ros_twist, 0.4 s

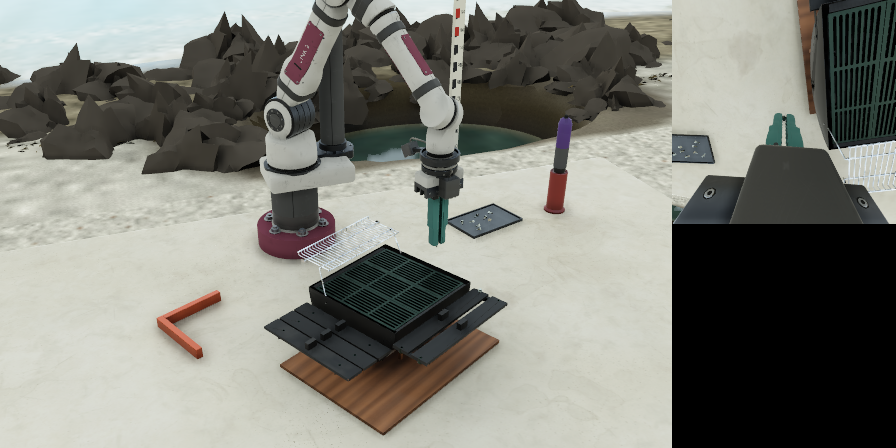R 286 202 119, -1 1 -100, 21 -98 -1, 5. Camera 1349 -300 773, -85 24 -47, 29 96 -3

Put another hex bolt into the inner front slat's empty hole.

twist: {linear: {x: 0.150, y: -0.098, z: 0.072}, angular: {x: -0.01, y: 0.00, z: 1.33}}
gripper: {position: 0.004}
